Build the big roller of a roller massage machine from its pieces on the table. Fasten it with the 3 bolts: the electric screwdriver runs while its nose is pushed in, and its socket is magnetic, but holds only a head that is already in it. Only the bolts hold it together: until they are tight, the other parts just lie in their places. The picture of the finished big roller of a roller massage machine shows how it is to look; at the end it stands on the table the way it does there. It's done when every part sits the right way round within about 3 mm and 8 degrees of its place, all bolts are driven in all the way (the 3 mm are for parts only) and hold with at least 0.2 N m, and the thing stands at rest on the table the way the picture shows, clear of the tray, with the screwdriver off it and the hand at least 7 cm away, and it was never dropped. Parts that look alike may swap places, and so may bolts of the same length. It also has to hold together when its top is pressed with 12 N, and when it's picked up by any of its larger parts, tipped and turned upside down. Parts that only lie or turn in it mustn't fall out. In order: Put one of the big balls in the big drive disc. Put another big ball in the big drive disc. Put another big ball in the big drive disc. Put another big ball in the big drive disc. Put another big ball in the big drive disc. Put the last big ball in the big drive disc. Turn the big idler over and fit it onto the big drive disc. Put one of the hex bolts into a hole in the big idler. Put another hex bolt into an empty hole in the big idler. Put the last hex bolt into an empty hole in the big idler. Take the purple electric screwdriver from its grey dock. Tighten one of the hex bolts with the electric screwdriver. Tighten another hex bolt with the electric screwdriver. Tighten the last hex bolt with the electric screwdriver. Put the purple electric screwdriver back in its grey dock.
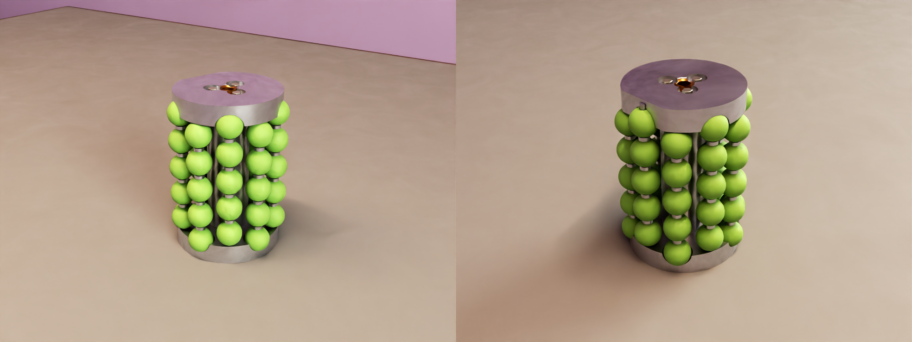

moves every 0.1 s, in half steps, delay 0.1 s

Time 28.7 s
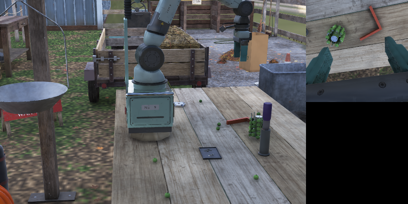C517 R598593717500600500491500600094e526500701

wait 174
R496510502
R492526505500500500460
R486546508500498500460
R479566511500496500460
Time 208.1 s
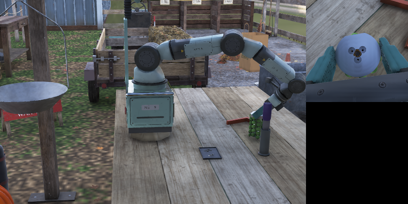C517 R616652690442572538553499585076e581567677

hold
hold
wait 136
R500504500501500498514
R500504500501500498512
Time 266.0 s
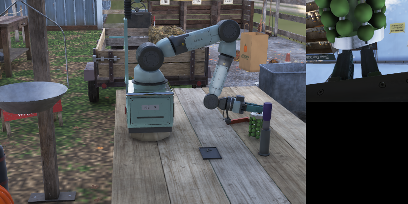C517 R621644687598512483517502599025e579557705

R474478451509502539540
R464490436510502553500
R457496429512502561500
R452500433512504564500
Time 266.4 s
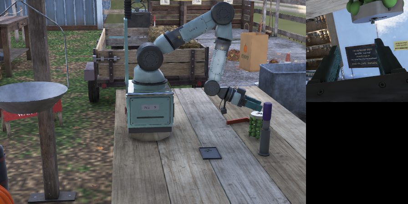C517 R616639677591539484517501599068e570536698

R446502436514506565500
R438502436515506568500
R431502441514508565500
R423500443516512562500
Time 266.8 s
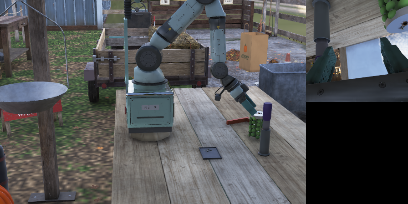C517 R604640663562578488520500598079e552515686

R424502448514516553500
R426502452512516545500
R423512462514518539500
R417526467513522532500
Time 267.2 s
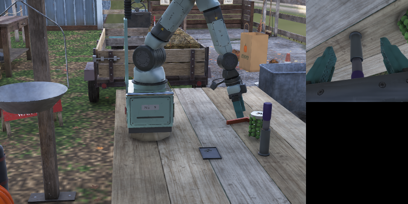C517 R587640651525597491530501595079e537510666

R416546476512526526500
R422558485510526518500
R428564491507526511500
R433566494505524508500
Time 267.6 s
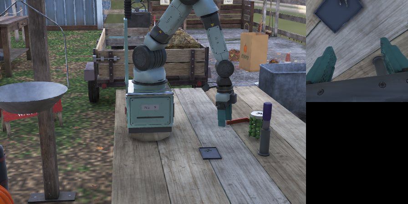C517 R569649645504600498547500588079e537515655

R444562496502522504500
R457554497502518501500
R473542498500510500500
R489530498
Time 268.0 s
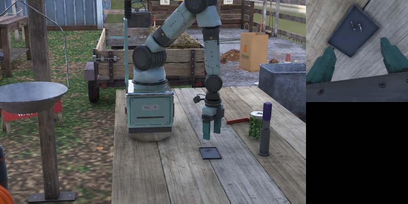C517 R557662644500600500561499579079e544523650

R498518499
hold
hold
hold
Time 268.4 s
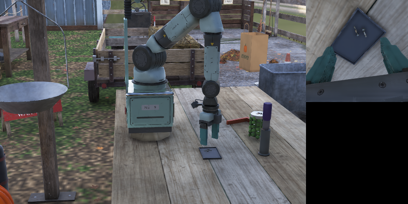C517 R556666643501600500562500579079e548527649

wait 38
R502502501
R502506501498498499500
R503510502494490494500
R503514502491480488496
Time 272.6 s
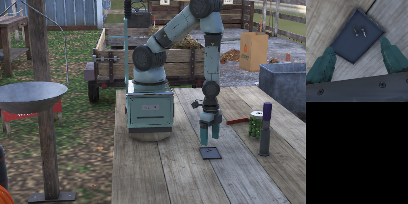C517 R556667644501600500561500579079e549527650

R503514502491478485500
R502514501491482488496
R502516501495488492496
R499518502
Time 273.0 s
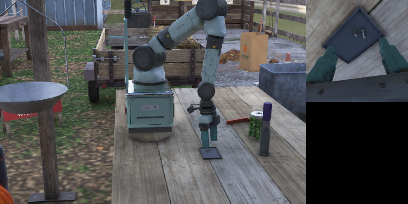C517 R557670644511599494549500587075e556531656

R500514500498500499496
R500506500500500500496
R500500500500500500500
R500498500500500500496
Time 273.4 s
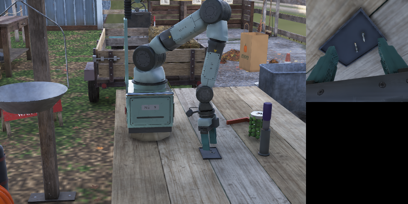C517 R557673644512599494548500588070e559534656

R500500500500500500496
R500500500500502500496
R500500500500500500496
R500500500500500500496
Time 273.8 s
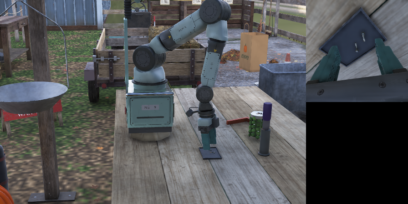C517 R557673644512599494548500588062e559534656

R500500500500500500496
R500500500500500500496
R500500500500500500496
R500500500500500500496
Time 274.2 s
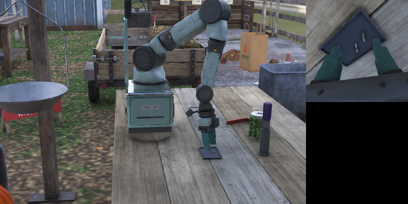C517 R557673644512599494548500588054e558534656

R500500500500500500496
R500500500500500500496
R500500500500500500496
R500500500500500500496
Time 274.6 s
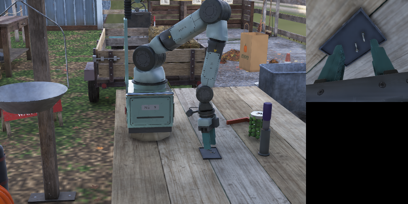C517 R557673644512599494548500588046e558534656

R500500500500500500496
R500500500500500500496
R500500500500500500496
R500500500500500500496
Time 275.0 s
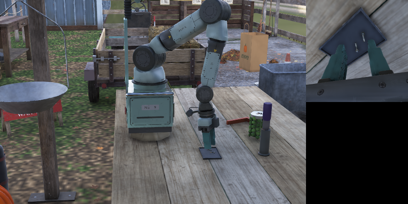C517 R557673644512599494548500588038e558534656

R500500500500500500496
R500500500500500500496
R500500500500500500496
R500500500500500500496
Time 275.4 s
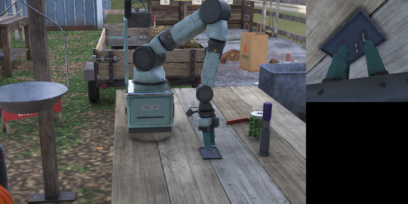C517 R557673644512599494548500588030e559534656

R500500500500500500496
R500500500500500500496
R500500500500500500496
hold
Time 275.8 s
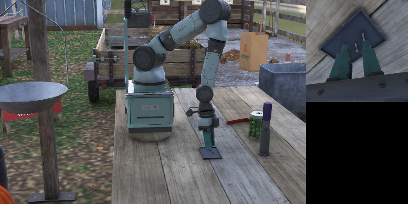C517 R557673644512599494548500588022e559534656

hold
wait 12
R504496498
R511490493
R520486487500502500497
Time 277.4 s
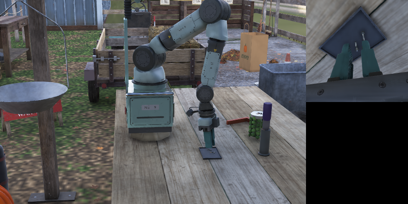C517 R557672644512599494548500588020e558533656

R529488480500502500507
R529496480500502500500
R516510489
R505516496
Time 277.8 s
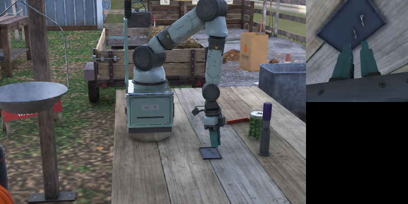C517 R563671640512599493549500587017e555531654

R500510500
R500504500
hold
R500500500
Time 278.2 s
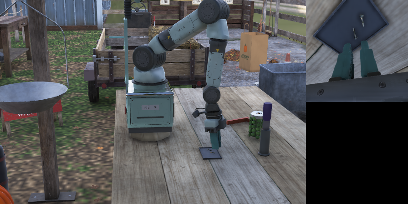C517 R563673640512599493549500587017e556533653

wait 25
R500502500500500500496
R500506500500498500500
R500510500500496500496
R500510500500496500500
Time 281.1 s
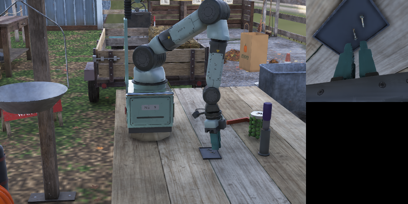C517 R563674640512599493548500588013e557534653

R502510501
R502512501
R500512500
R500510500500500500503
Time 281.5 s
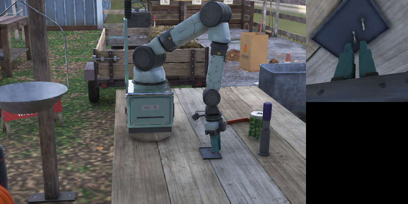C517 R563676640512599494547500588013e559536653

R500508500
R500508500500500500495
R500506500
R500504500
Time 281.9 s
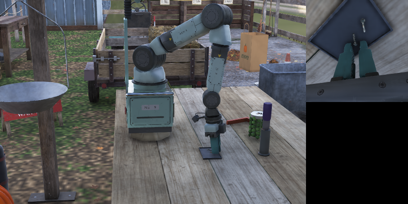C517 R563678640512599494547500588011e560538652

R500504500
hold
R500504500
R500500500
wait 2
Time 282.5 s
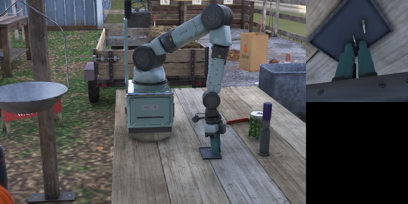C517 R563678640512599494547500588011e560539652

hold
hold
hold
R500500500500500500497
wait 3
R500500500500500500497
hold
